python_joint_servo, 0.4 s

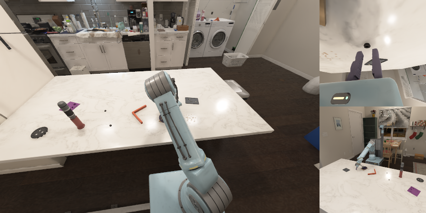R joints -28 49 -36 96 0 37 50, 638 -25 791, 18 -36 -92, 89 46 0, 23. Torso joints 407. Base. Camera 21 175 1397, 71 -8 -70, -12 -99 0
arm.servo_j([-0.490, 0.850, -0.636, 1.684, 0.000, 0.641, 0.871])
arm.gripper.move(0.023)
torso.move(0.407)
base.move(0.000, 0.000, 0.000)

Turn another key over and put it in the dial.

arm.servo_j([-0.278, 0.776, -0.389, 1.661, -0.006, 0.690, 0.547])
